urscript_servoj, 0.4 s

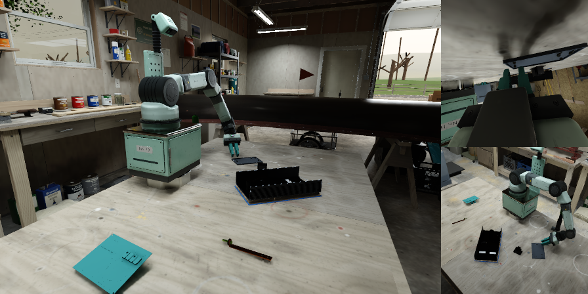R joints -91 77 -11 72 -22 74 -28, 158 396 36, 46 -63 -63, 81 59 0, 18. Camera 613 -800 418, -40 88 -26, 91 42 1
servoj([-1.5845, 1.3433, -0.1877, 1.2479, -0.3845, 1.2922, -0.4833])
rq_move(205)

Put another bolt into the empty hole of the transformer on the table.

servoj([-1.5685, 1.3757, -0.1834, 1.2087, -0.3717, 1.2978, -0.4748])
rq_move(232)
